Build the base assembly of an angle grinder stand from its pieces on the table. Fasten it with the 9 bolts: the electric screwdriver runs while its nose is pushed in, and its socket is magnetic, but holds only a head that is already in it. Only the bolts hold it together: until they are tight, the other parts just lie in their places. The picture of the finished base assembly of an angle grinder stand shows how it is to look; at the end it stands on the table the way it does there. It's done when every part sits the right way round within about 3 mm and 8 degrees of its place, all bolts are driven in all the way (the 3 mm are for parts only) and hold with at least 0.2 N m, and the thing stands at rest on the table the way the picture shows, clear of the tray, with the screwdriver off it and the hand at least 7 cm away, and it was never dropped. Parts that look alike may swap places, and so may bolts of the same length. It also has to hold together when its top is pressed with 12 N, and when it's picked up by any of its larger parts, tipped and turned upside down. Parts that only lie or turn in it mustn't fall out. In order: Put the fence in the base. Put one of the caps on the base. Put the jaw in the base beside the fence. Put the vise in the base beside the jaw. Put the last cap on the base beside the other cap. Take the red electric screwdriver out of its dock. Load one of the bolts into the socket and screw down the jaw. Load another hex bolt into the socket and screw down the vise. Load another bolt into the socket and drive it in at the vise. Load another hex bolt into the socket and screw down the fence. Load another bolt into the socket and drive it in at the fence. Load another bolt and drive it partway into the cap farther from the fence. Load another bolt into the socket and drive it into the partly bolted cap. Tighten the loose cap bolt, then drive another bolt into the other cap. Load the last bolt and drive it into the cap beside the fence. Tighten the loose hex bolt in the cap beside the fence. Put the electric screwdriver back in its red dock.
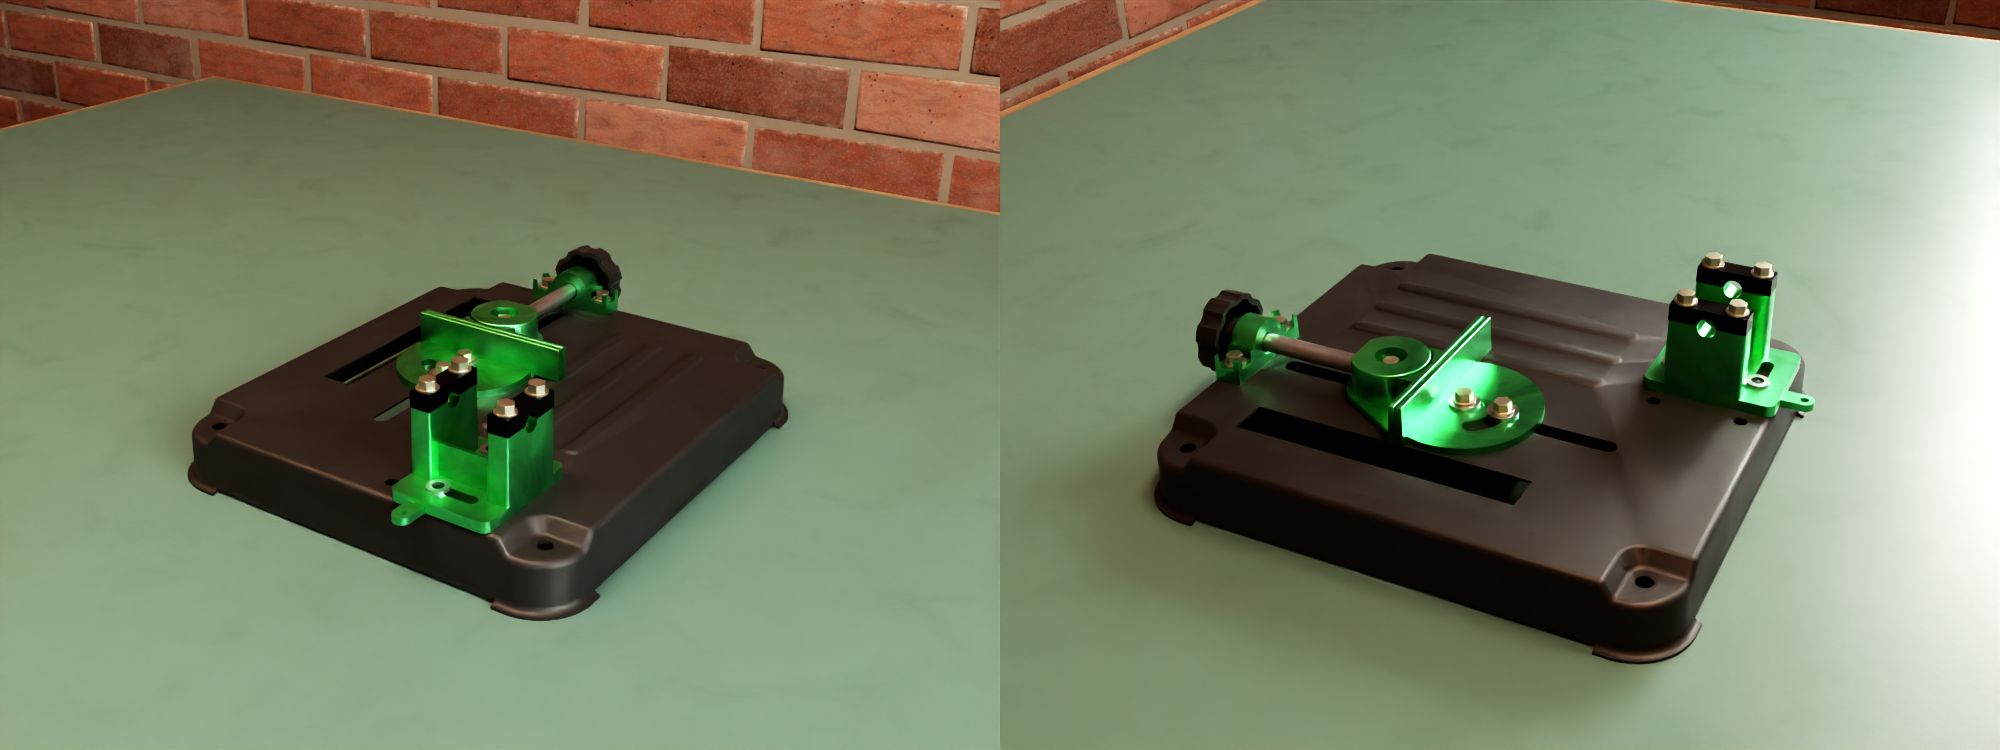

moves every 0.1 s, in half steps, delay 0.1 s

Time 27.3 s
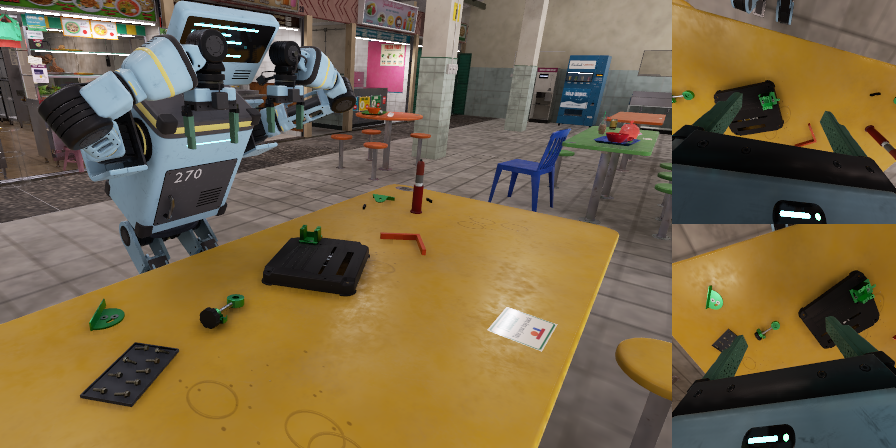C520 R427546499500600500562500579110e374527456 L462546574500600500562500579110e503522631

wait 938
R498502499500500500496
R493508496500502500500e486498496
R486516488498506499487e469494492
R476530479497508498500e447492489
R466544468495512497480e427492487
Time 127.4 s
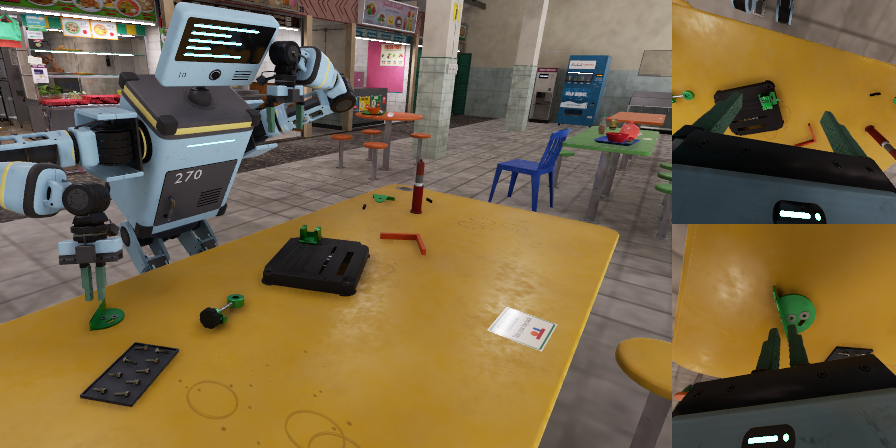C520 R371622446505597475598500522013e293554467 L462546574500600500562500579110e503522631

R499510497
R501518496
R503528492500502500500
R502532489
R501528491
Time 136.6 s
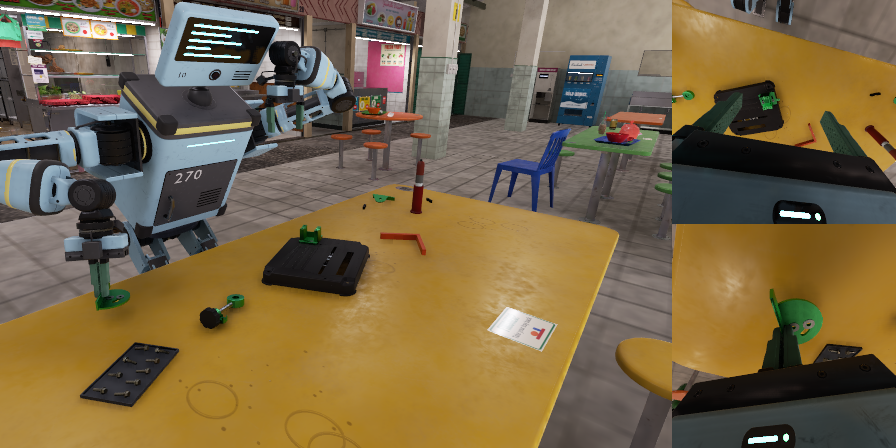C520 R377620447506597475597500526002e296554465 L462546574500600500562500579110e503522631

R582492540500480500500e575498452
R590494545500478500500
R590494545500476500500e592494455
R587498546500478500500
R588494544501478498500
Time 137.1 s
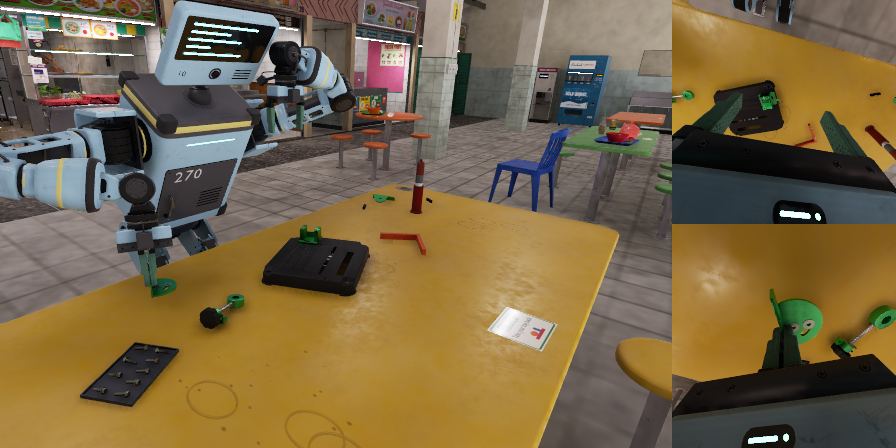C520 R402618460511597477589501546002e323553451 L462546574500600500562500579110e503522631

R587496546501476498500
R589498547501476498500
R589498547500478500500
R588496544500478500500e600494497
R588496544501476498500
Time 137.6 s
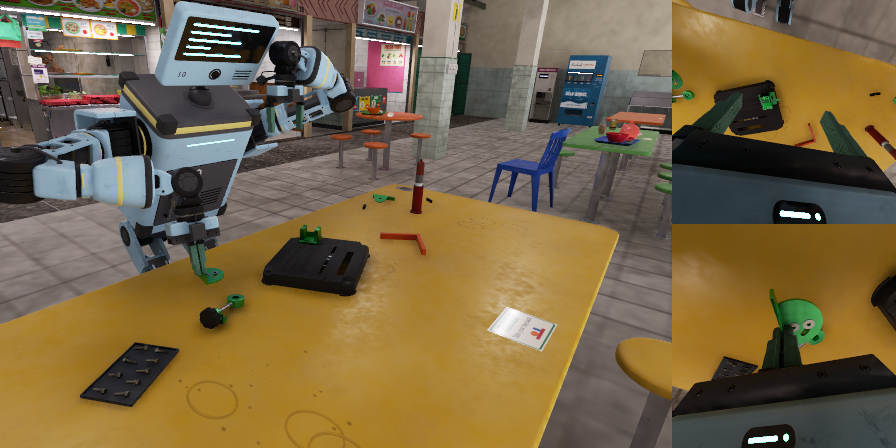C520 R427617473516597480576500565002e350553447 L462546574500600500562500579110e503521631

R588494544501476498500
R588496544500478500500
R590496545498478499500
R590494545499478497500e587494524
R587492546501478498500
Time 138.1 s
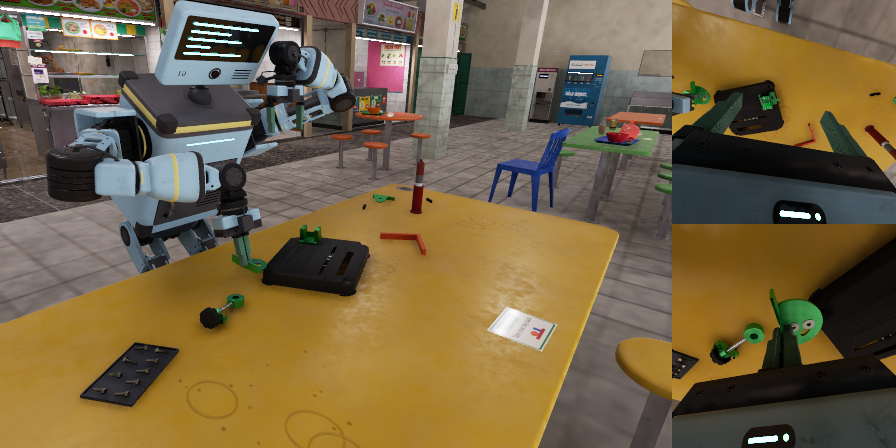C520 R451616485521597484560500580002e376553452 L462546574500600500562500579110e503522631

R586492545500476500500
R587492546498476499500
R587496546499478497500
R588496549501478498500
R586496548501478498500
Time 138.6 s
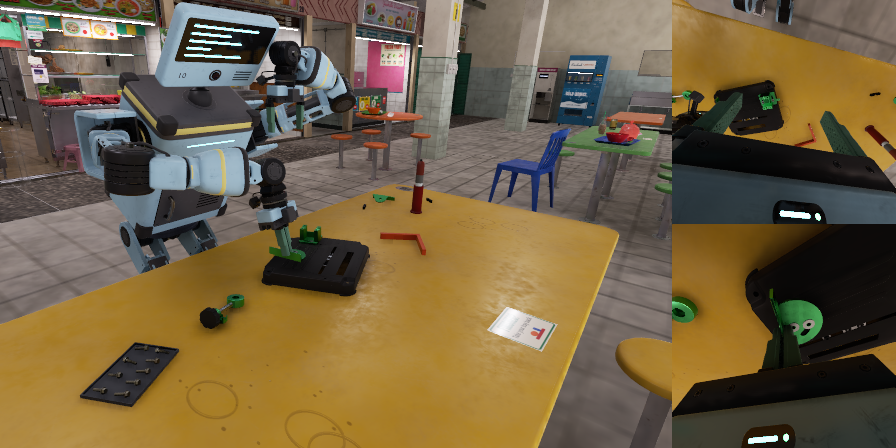C520 R476615498523597489542500591002e397553464 L462546574500600500562500579110e503522631

R586496545498478499500
R579500540498480499500
R568506535501482498500
R550512526501486498500
R532514517498492499500
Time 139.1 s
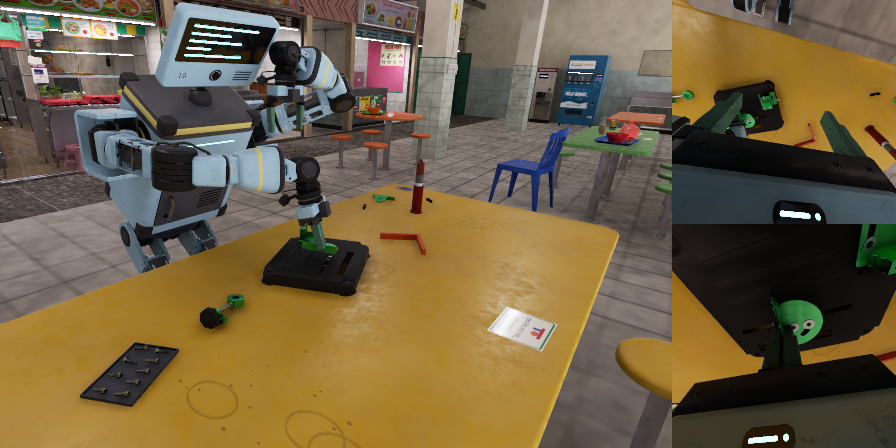C520 R495616509525597494525500597002e412555478 L462546574500600500562500579110e503522631

R516514508498496499500
R505514503
R500512500
hold
R498504499
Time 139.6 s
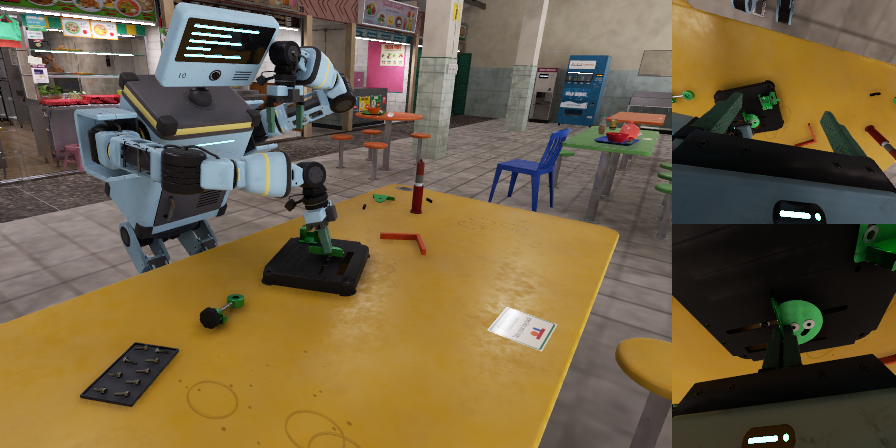C520 R497619510526596494523500597002e414557480 L462546574500600500562500579110e503522631

hold
hold
R501500498
hold
hold
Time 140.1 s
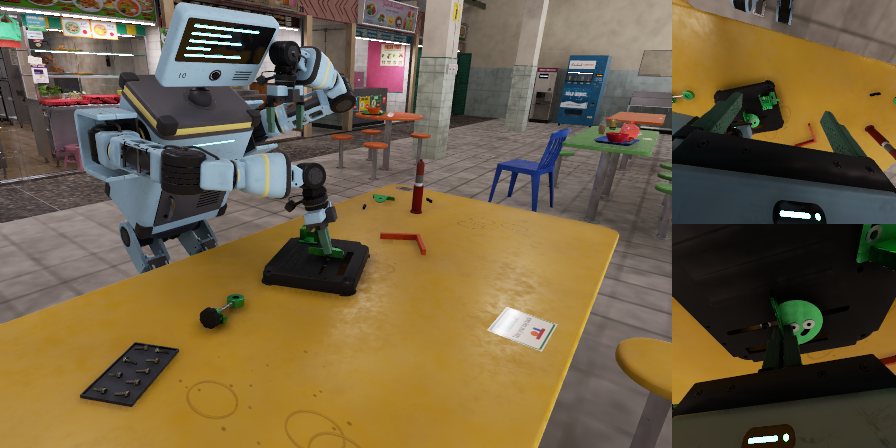C520 R497619510526596494523500597002e414558480 L462546574500600500562500579110e503522631

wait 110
R500502500
R498508499502500501500
R498510499
R500510500
R500508500
R499508502
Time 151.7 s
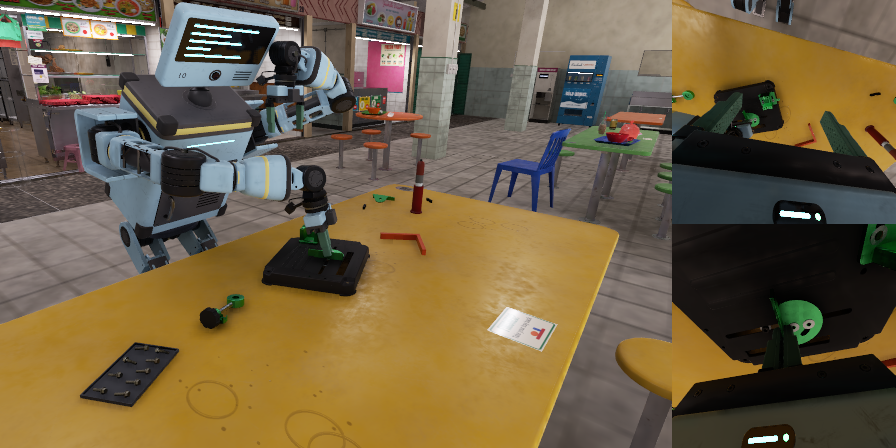C520 R497621510525597494523500597002e414559480 L462546574500600500562500579110e503522631

hold
hold
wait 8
R500502500500500500515
R500502500500500500507
hold
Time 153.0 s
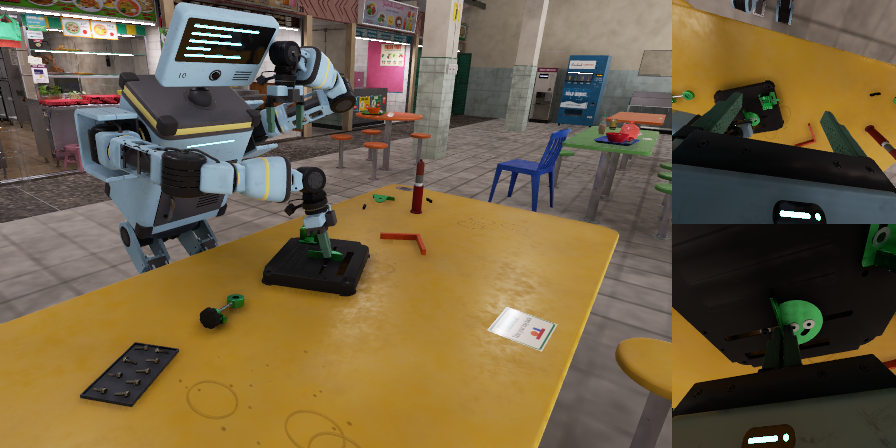C520 R497622510525597494523500597011e414559480 L462546574500600500562500579110e503522631

hold
R500498500
R500494500
R498488499
R496480502
R493474503
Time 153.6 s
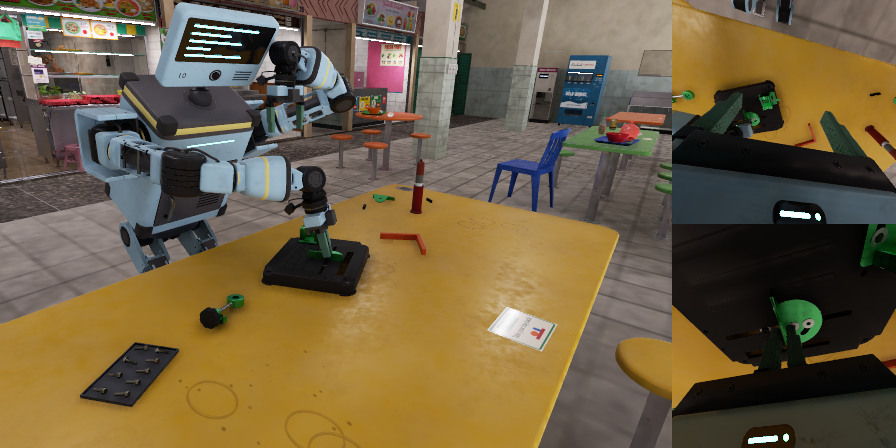C520 R497620510525597494523500597009e414558480 L462546574500600500562500579110e503522631

R494468501
R496470499
R496478502
R499486502
hold
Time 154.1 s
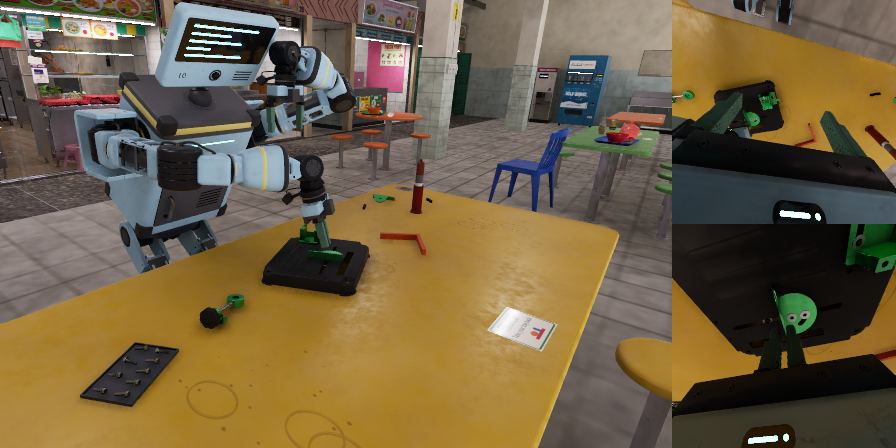C520 R495613510525597494523500597009e413554478 L462546574500600500562500579110e503522631

R500498500
hold
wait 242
L506498499500502500500
L514494500499506497491e499494509
L531488501499516494500e496484521
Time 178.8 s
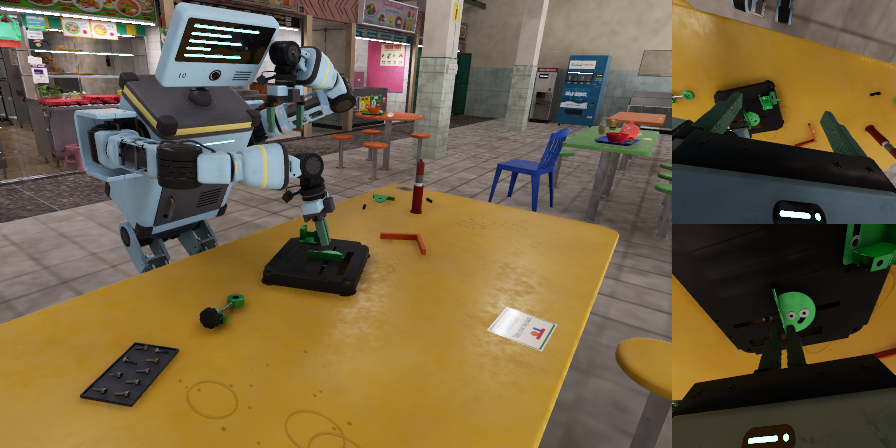C520 R495613510525597494523500597009e413554479 L462546574500600500563500578109e503521632

L549480502500526493489e494484527
L570476506501536488500e492488533
L587472510501544484489e493494536
L594474517502552479500e493496543
L595484523503560478490e492500552
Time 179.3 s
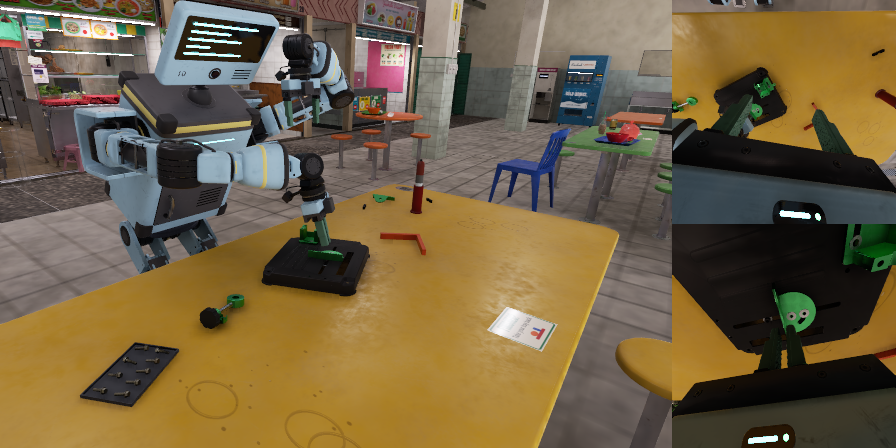C520 R495613510525597494523500597009e413554479 L480540575510599498584492554080e501519642

R500500500 L595494530505564477500e493508558
L594504539509566475490
L590514545513566473500e497536558
L585526549516566472493
L573536556516564472500
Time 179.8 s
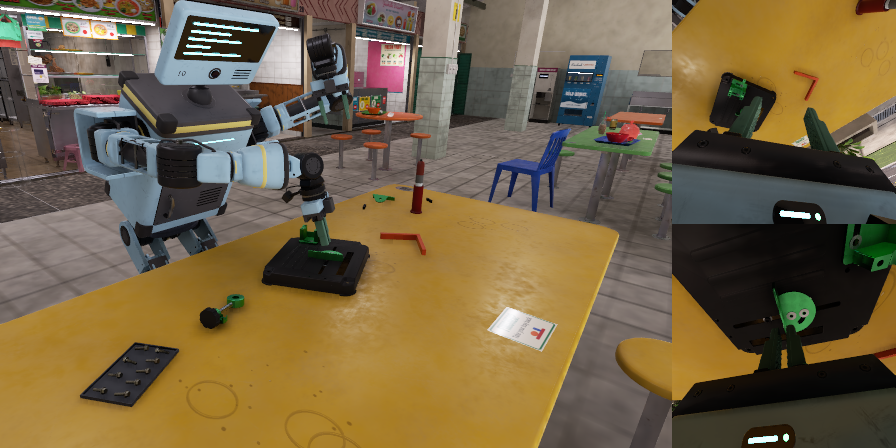C520 R495613510525597494523500597009e413554479 L506541586530595494595469495053e500526658

L562546563518560473500
L552554566520556473500
L545558563522554474500
L536562562523550477500
L527564564522546478503
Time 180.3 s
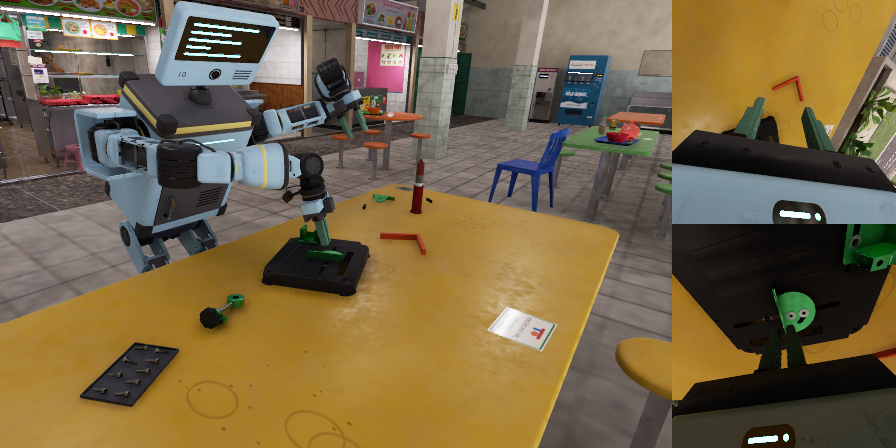C520 R495613510525597494523500597009e413554479 L521555603548587489567455441052e491542680

L521568567522542478500
L516574566522538478500
L510576564522534481495
L506576564521532483500e408540566
Re500496500 L503576564521532483500
